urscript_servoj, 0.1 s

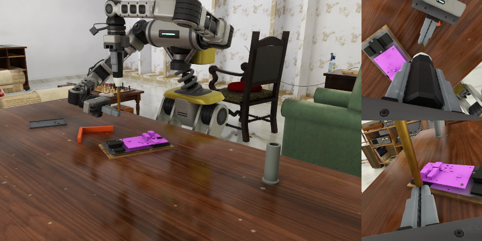R joints 35 33 -54 82 -54 67 -92, 392 -11 849, -25 94 -21, 97 26 0, 2. L joints 106 15 -91 98 -75 91 16, 389 0 1026, 0 0 -100, -92 -39 0, 34. Torso joints 391. Base. Camera 1193 1008 1194, -73 -63 -28, -66 75 2
servoj([0.6155, 0.5692, -0.9436, 1.4341, -0.9386, 1.1695, -1.6014]) # right
rq_move(251) # right
servoj([1.8475, 0.2691, -1.5888, 1.7052, -1.3018, 1.5893, 0.2729]) # left
rq_move(176) # left
set_torso([0.391])
set_base([0.000, 0.000, 0.0000])

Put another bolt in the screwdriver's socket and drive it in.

servoj([0.6134, 0.5676, -0.9446, 1.4337, -0.9400, 1.1676, -1.6031]) # right
rq_move(218) # right
servoj([1.8482, 0.2704, -1.5854, 1.7034, -1.2965, 1.5910, 0.2710]) # left
rq_move(252) # left
set_base([0.000, 0.000, 0.0001])
